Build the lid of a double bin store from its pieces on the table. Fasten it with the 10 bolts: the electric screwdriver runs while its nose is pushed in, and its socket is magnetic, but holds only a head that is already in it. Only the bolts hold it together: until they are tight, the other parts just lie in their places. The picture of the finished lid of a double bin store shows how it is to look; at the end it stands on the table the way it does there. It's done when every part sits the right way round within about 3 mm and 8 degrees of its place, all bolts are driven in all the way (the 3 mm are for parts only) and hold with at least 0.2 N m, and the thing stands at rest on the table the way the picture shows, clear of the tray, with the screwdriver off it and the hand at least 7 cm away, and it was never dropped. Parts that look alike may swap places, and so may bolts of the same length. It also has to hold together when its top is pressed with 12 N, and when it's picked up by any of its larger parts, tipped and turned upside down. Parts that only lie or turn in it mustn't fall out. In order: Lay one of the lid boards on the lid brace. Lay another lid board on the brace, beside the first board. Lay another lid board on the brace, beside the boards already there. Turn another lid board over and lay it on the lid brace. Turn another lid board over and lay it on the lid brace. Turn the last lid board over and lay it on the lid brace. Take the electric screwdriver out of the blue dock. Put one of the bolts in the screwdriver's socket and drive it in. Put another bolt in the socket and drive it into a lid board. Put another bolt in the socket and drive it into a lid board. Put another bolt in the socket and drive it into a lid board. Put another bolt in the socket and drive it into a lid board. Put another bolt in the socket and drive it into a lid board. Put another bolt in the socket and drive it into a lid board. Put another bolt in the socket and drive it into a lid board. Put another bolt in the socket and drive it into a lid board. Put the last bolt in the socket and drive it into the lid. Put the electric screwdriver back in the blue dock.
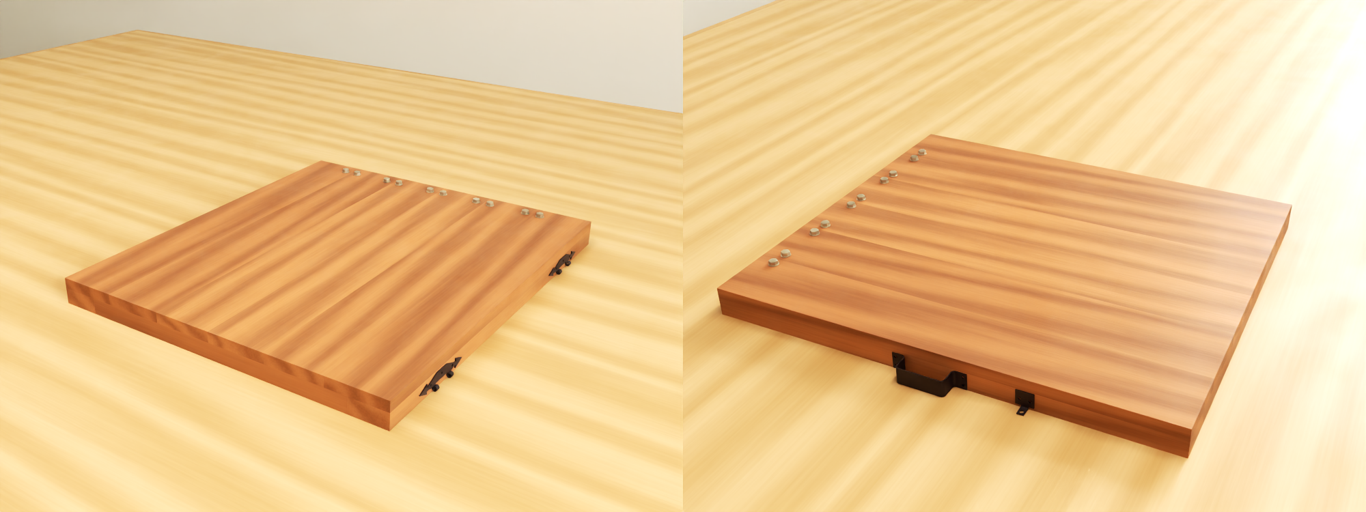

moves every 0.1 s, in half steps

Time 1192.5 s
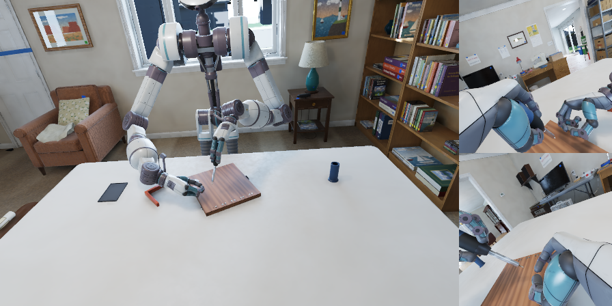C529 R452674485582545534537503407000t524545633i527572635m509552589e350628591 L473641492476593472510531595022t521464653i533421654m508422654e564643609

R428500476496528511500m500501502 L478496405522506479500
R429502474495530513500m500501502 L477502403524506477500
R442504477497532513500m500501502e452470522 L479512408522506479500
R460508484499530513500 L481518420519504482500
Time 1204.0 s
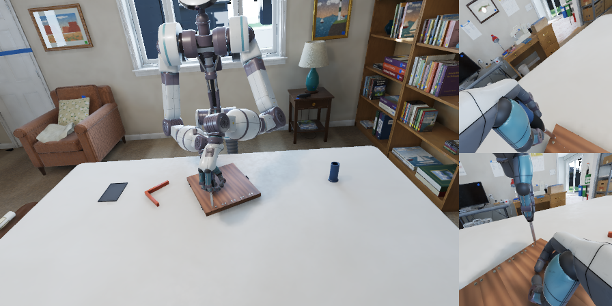C529 R474682490555577466447500415000t524543633i527573635m509554593e395654628 L466652460499600500521501598022t521464653i533421654m509422654e546632568

hold
L500500500
L500504500
L500508502
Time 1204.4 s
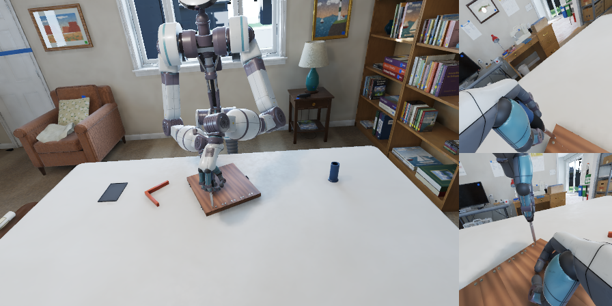C529 R474682490555576466447500415000t524543633i527573635m509554593e395654628 L466652460499600500521501598022t521464653i533421654m509422654e546632568

L500510502
L500510500t502469489
L500510500
L500508500
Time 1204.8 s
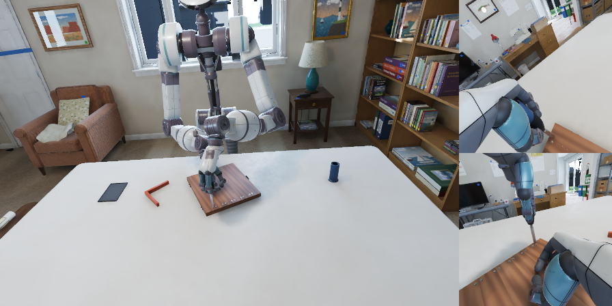C529 R474682490555576466447500415000t524543633i527573635m509554593e395654628 L466655460499600499521501598022t521463653i533421654m509422654e546632569

L500498500t503469489m500516493
hold
hold
Lm499515493
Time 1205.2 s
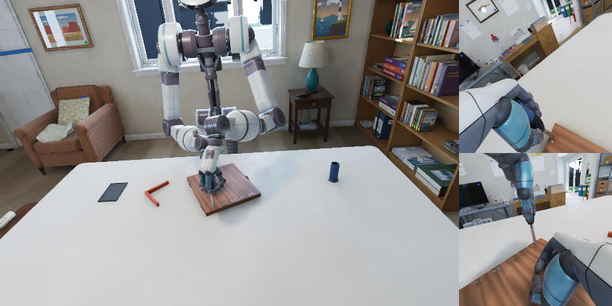C529 R474682490555577466447500415000t524543633i527573635m509554593e395654628 L466654460499600500521501598022t520464653i534421654m510422654e546632569

hold
Lt504469489
hold
hold
hold
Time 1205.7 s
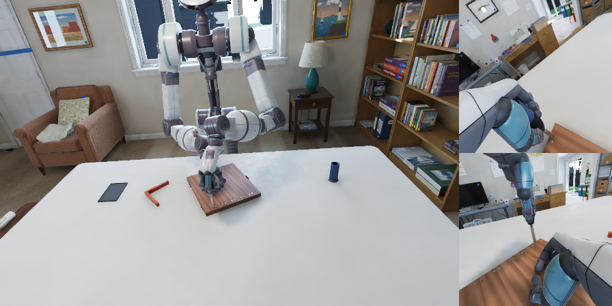C529 R474682490555576466447500415000t524543633i527573635m509554593e395654628 L466654460499600500521501598022t521464653i534421654m510422654e546632569

hold
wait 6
L500502502
L500508502
L500512500
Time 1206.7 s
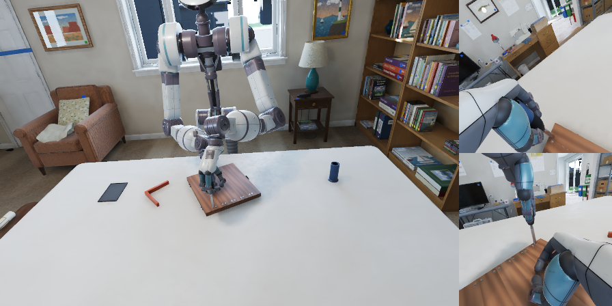C529 R474682491555576466447500415000t524543633i527573635m509554593e395654628 L466655460499600499521501598022t521464653i534421654m510422654e546632569

L500516500t504469489
L500514500
hold
hold
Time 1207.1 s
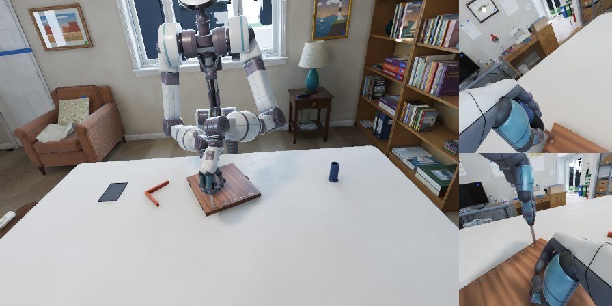C529 R474682491555576466447500415000t524543633i527573635m509554593e395654628 L466656460499600499521501598022t521464653i533421654m510422654e546633570

hold
hold
hold
L500510500
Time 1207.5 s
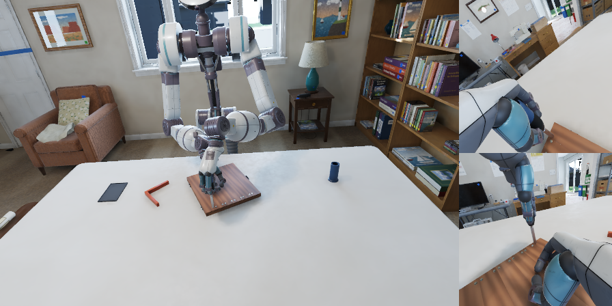C529 R474682491555576466447500415000t524543633i527573635m509554593e395654628 L466656460499600499521501598022t521464653i534421654m510422654e546633570

hold
hold
hold
hold
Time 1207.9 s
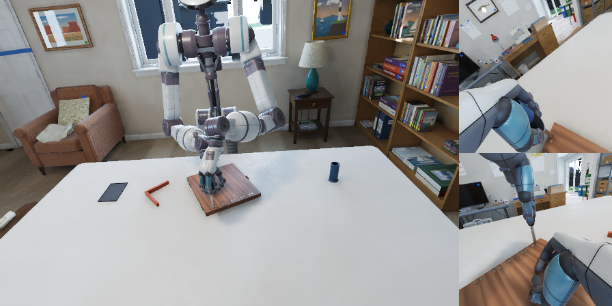C529 R474682491555576466447500415000t524543633i527573635m509554593e395654628 L466656460499600499521501598022t522464653i534421654m510422654e546633570

hold
L502510500
hold
hold
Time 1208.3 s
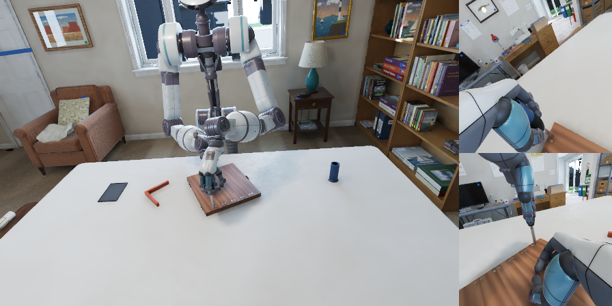C529 R474682491555576466447500415000t524543633i527573635m509554593e395654628 L466656460499600499521501598022t522464653i534421654m510422654e546633570

L500510500
hold
hold
hold
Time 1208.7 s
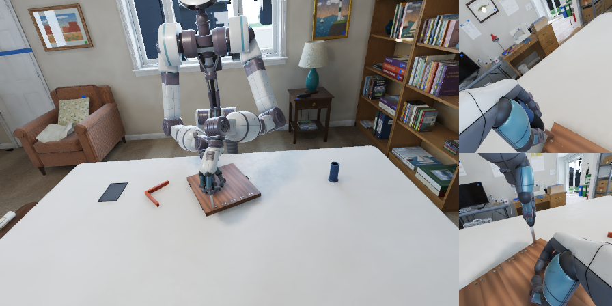C529 R474682491555576466447500415000t524543633i527573635m509554593e395654628 L466656460499600499521501598022t522464653i534421654m510422654e546633570

hold
L500510500
hold
hold
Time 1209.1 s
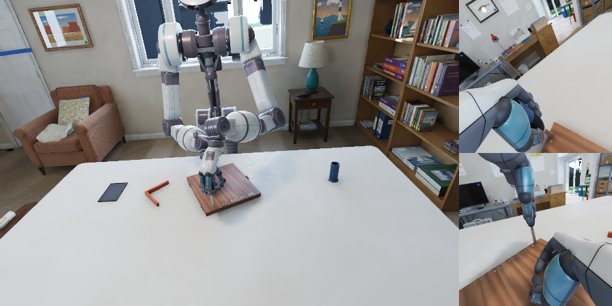C529 R474682491555576466447500415000t524543633i527573635m509554593e395654628 L466656460499600499521501598022t522464653i534421654m510422654e546633570

L502510500
hold
L500512500
L500512500
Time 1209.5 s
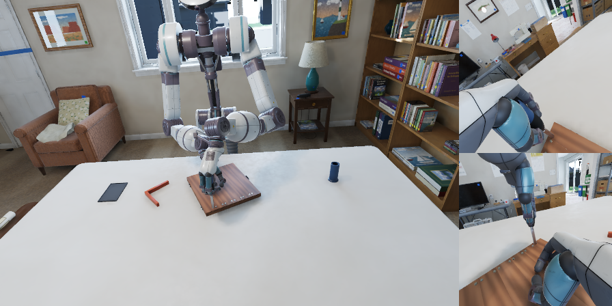C529 R474682491555576466447500415000t524543633i527573635m509554593e395654628 L466657460499600499521501598022t522464653i534421654m510422654e546633570

hold
hold
hold
hold
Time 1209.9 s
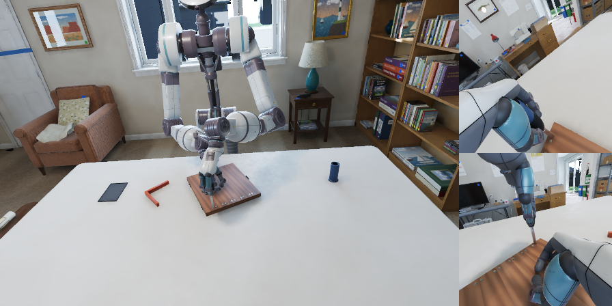C529 R474682491555576466447500415000t524543633i527573635m509554593e395654628 L466657460499600499521501598022t522464653i534421654m510422654e546633570

hold
hold
hold
L500512500
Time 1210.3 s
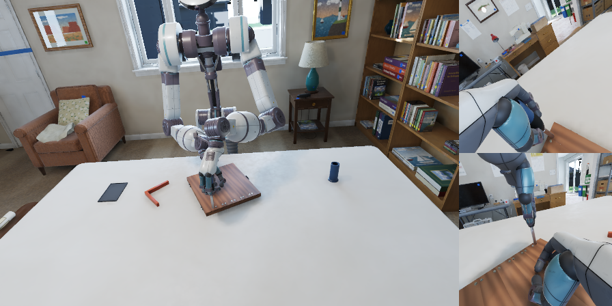C529 R474682491555576466447500415000t524543633i527573635m509554593e395654628 L466657460499600499521501598022t522464653i534421654m510422654e546633570

hold
hold
hold
hold
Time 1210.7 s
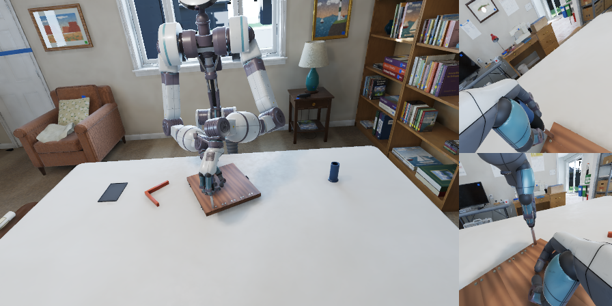C529 R474682491555576466447500415000t524543633i527573635m509554593e395654628 L466657460499600499521501598022t522464653i534421654m510422654e546633570

hold
Lt498469489m499511496
Lt490469489i499519494m499507497
L498510502
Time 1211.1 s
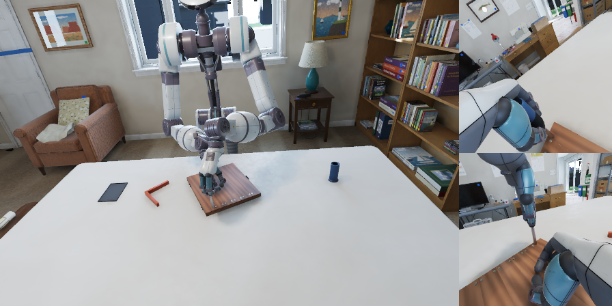C529 R474682491555576466447500415000t524543633i527573635m509554593e395654628 L466657460499600499520501598021t524463653i534420654m508423654e546633570

Lm500511495
Lm500514494
Lt501470489
R500502498e493498495
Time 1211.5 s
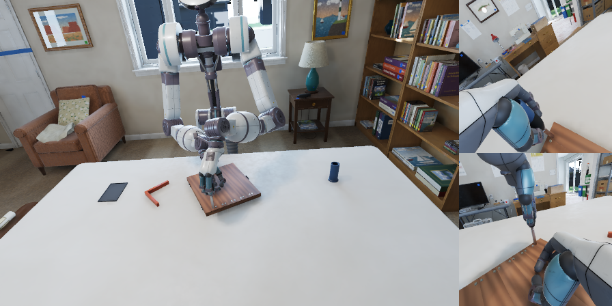C529 R474682491555576466447500415000t524543633i527573635m509554593e395654628 L466657460499600499521501598021t521463653i535421654m509422654e546633570

R500506498e484498491
R500508500e479496488 L500508500
R500512500e479496488 L500506500
R499506496 L502502500
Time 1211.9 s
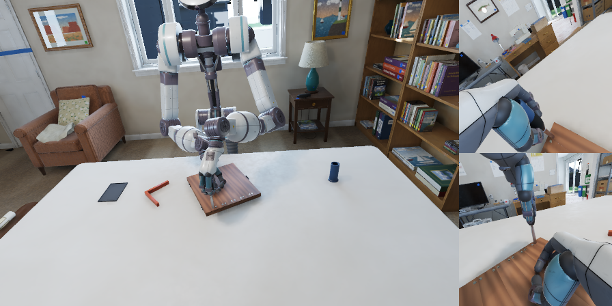C529 R474683490555576466447500415000t524543633i527573635m509554593e391653626 L466657460499600499521501598021t521463653i535421654m509422654e546633570

R500508500 L502502502
R500504500 L500494500
L500490500
L500482500
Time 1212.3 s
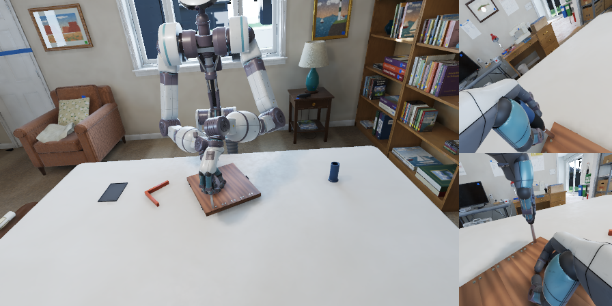C529 R474684490555576466447500415000t525544633i527573635m509554593e391653625 L467656461499600500521501598021t521463653i535421654m509422654e546633570

L500472500
R500500502 L500474500
R500496502 L500484502
R500490500 L500490500
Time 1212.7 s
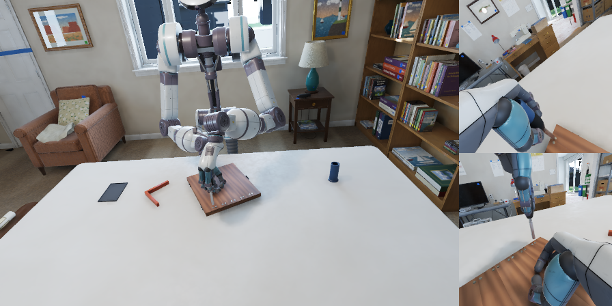C529 R474683490555577466447500415000t524544633i527573635m509554593e391653625 L467650460499600499521501598021t521463653i535421654m509422654e546632568

R500486500 L500494500
R500490502
hold
hold
hold
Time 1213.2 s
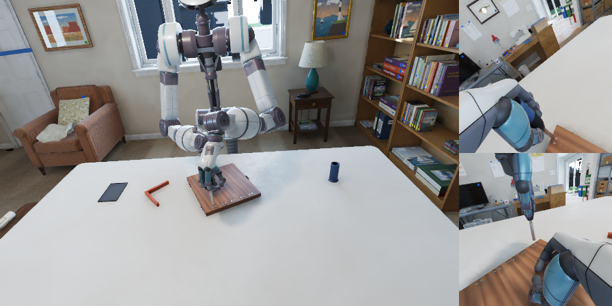C529 R474681490555576466447500415000t524543633i527573635m509554593e391653625 L467650460499600499521501598021t521463653i535421654m509422654e546632568

Lt502469489
hold
hold
Lm499514495
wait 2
Li496518494m500514494
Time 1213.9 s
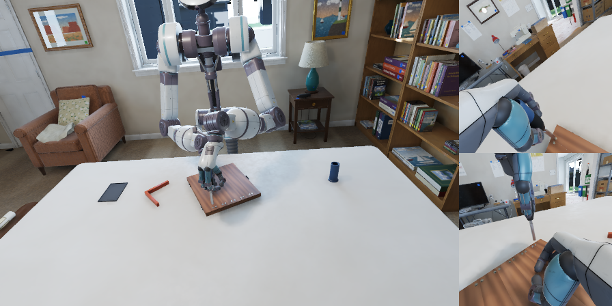C529 R474681490555576466447500415000t524543633i527573635m509554593e391653625 L467650460499600499521501598021t521463653i535421654m508422654e546632568

hold
hold
hold
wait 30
R498496500 L504494501
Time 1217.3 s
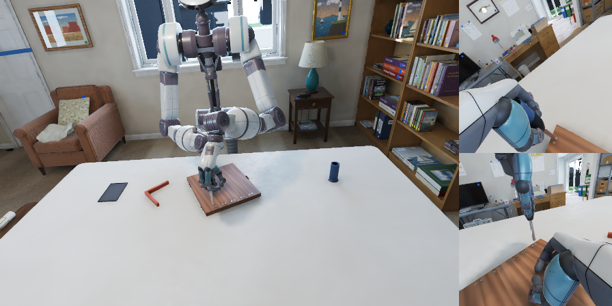C529 R474681491555576466447500415000t524543633i527573635m509554593e391653625 L467650460499600500521501598021t521463653i534421654m509422654e546632568

R494488499e488496492 L509488502
R486476501501498504500 L520482506
R476468503501496506500 L533476509
R464460505504492509500 L550472516
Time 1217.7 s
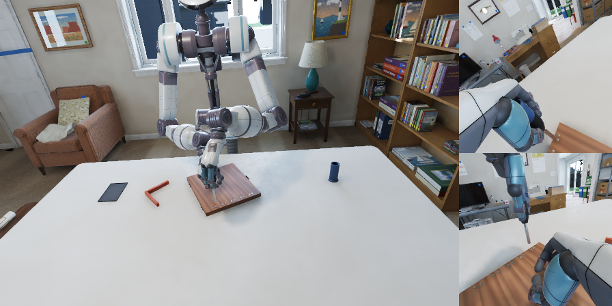C529 R471677491553578467448499414000t524543633i527573635m509554593e387652624 L471647462499600499521501598021t521463653i534421654m509422654e549631569

R452452506505488513500 L563466519500502500500
R438446507506486519500e421474466 L576466521
R428450509507484521500 L585470523500502500500
R422454506509482523500 L589474524
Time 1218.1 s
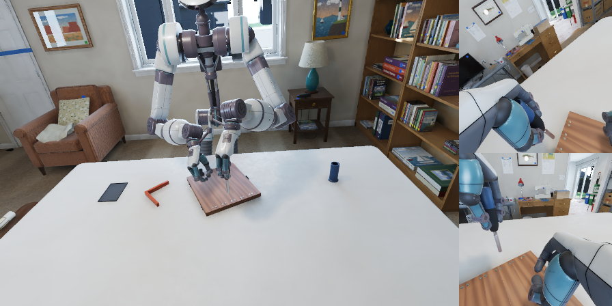C529 R458667493546585474457496410000t524543633i527573635m509554593e371647618 L487641466499600499522502598021t521463653i534421654m509422654e562629574

R418458507509482523500e409454464 L589474526502502500500
R416458508507482523500 L591476526
R416462510509482525500 L591480526500502500500e576476539
R416464510509482525500 L591482526
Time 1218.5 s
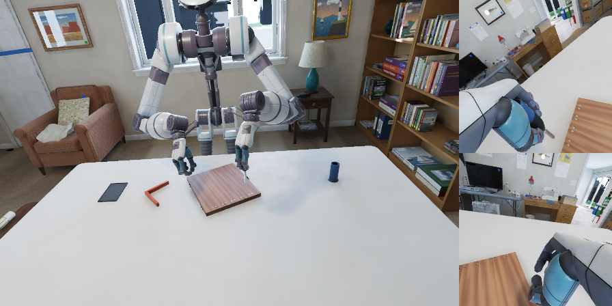C529 R439658495533593485470495405000t524543633i527573635m509554593e353637612 L506636472499600498524502597021t521463653i534421654m509422654e578625582

R416466510509482523500 L591482526
R416468510509482523500e421438484 L591482526502502500500t503469488
R416470510509482523500 L589484526
R414472510509484523500 L591486524t503469489
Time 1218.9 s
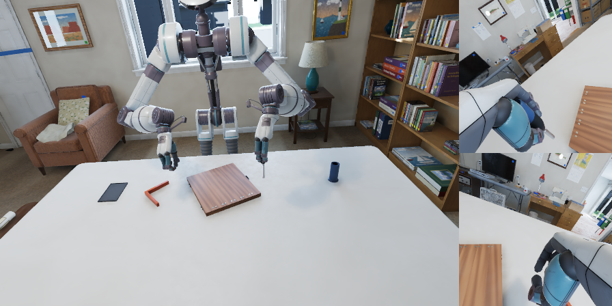C529 R421652497518598493484496401000t524543633i527573635m509554593e336624608 L526632478499600499525502597021t522463653i534420655m509422654e593619593

R416476510509484523500 L591488524500502502500
R422476508506486519500 L591488526m499513495
R430478509505488515500e446442505 L591490526500502500500
R442484508504492511500 L591490526i497519493
